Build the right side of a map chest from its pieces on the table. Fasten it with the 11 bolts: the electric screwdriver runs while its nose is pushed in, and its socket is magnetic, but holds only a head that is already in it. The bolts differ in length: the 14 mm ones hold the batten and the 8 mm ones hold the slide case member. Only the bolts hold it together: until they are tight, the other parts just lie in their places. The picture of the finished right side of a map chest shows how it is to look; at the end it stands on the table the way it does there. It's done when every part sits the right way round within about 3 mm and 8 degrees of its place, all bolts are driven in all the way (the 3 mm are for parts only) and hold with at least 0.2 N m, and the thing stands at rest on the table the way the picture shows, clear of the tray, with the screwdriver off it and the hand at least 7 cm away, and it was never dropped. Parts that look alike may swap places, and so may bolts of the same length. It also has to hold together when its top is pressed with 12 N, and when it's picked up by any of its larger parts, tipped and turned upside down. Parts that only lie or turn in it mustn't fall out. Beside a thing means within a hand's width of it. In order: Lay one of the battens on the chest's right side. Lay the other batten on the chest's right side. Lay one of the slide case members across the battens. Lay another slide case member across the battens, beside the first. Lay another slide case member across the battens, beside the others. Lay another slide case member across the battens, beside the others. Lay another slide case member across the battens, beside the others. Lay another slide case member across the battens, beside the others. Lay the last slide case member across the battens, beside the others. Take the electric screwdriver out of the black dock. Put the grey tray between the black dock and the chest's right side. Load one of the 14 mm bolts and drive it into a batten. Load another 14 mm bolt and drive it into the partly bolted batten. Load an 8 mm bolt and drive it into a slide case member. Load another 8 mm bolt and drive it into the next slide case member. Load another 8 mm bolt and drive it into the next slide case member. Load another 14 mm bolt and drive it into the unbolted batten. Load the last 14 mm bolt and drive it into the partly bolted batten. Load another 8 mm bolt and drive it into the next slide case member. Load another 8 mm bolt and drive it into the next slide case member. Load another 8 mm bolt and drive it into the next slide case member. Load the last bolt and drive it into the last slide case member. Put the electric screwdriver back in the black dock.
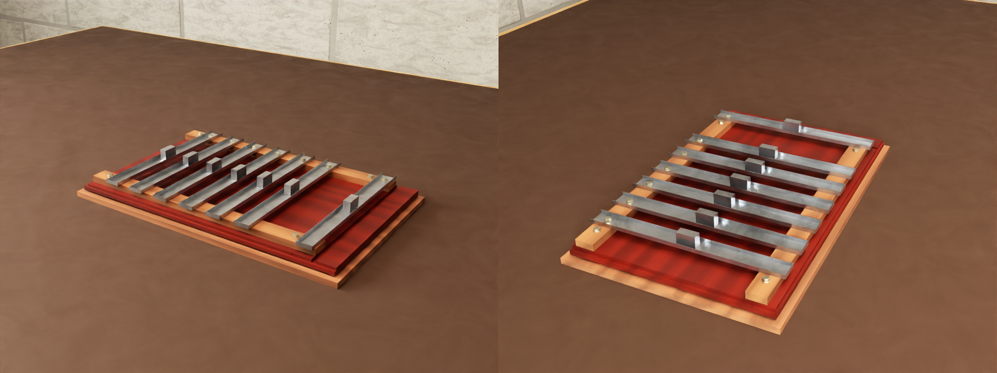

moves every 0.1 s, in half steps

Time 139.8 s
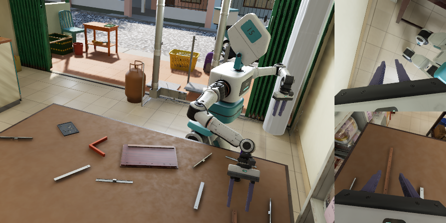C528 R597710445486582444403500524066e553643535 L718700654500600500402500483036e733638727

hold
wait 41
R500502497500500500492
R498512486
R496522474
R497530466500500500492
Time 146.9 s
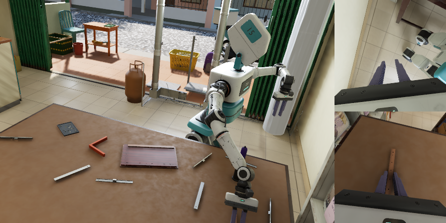C528 R594732425486582444403500524021e576649527 L718700654500600500402500483036e733638727

R500500500500500500492
hold
R500500500502500499492
hold
hold
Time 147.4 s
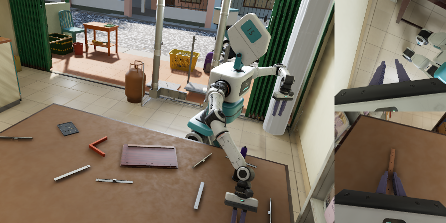C528 R594732425486582444403500524018e576649527 L718700654500600500402500483036e733638727

hold
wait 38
R500494500
R501480502
R501464502
R500452500
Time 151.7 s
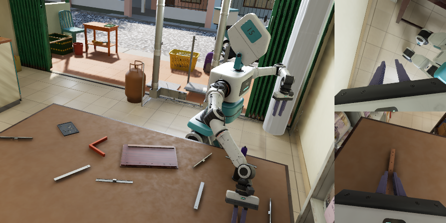C528 R594728425486582445403500524018e575647527 L718700654500600500402500483036e733638727

R499446498
R498442501
R498444501
R500452500
R502466499
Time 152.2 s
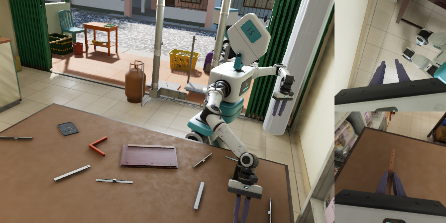C528 R594713425486582445403500524018e570642529 L718700654500600500402500483036e733638727

R502482499
hold
hold
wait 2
B500500499
R493500501 L500500497 B500500493
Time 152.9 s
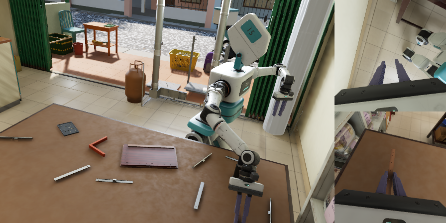C528 R594711425486582444403500524018e569642529 L718700654500600500401500483036e733638727

R473500502500502500500 L498500489500504500500 B500500483
R446500505500506500500 L497500476500506500500 B500500471
R430502508500508500500 L497500469500508500500 B500500460
R425502515500510500500 L495500467500510500500 B500500451
R428500518500508500500 L492500470500510500500 B500500443
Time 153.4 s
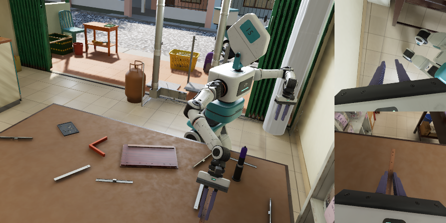C528 R551711433476582448409499541018e546643539 L715700635500600500400500501036e741638705

R435500520500508500500 L491500471500508500500 B500500435
R443500520500508500500 L492500475500506500500 B500500429
R453500519500506500500 L493500480499506498500 B500500426
R466500519500504500500 L493500485499506498500 B500500424
R479500513500504500500 L495500491 B500500423
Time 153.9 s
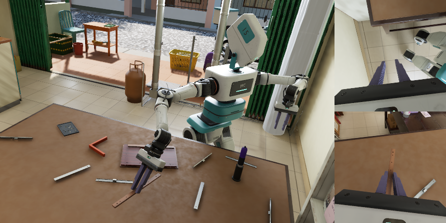C528 R480711467460582458427500569018e509644569 L701700603500600500406500534036e747637662

R490500506 L496500495 B500500424
R500500500 L500500500 B500500427
R509498492 L504500505 B500500432
R520498480501496502500 L508500509500498500500 B500500439
R529500469501494502500 L513500512500494500500 B500500447
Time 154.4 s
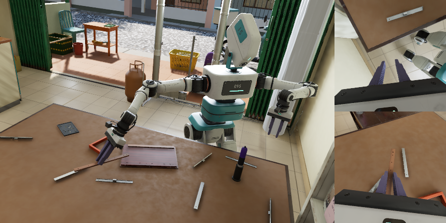C528 R434711509451582471448499585018e489644600 L683700583500600500418500558036e743638627

R534500463500494500500 L517500514498492501500 B500500456
R539498453500494500500 L520500517498492501500 B500500466
R543498446500492500500e517488461 L523500520500492500500 B500500477
R548500440500490500500 L527500522502492499500 B500500489
R548500440500490500500 L527500522500490500500
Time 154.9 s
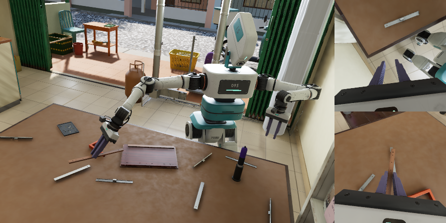C528 R428711516450582473452500587018e487642605 L680700580500600500421500561036e743637619

R543500446500492500500 L523502520500492500500
R528500465 L516500512500494500500
R512500484500498500500
L501498502
hold
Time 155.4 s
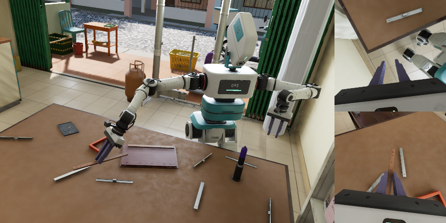C528 R435711508451582471448499585018e490642598 L684700583500600500418500557036e746638624

R502500499 L500500500
hold
hold
R502500499 L501500502
R500500500 L500500500
hold
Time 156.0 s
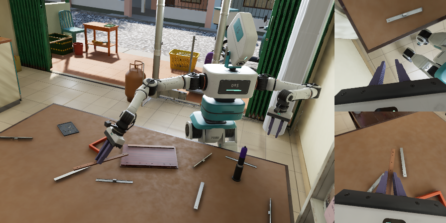C528 R435711508451582471448499585018e490642598 L684700583500600500418500557036e746638624

hold
hold
hold
R503498500502498499500
R518492506511484498500
R538484510522466494500
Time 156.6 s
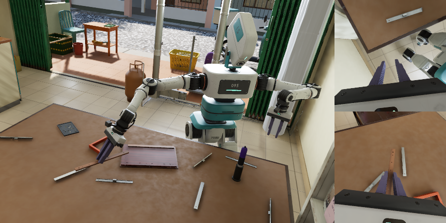C528 R438710508454584471441495580018e490642599 L683700583500600500418500557036e746638624

R552478514530452492500
R560476517533442490500
R565474517532438488500
R567472516529434488500
R567476519525432486500
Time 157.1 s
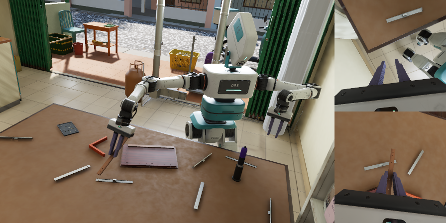C528 R455703513478595478406486532018e489639601 L684700583500600500418500557036e746638624

R564484522522432483500
R564488522520432483500
R567492519515432484500
R568500520511430482500
R567510522506430479500
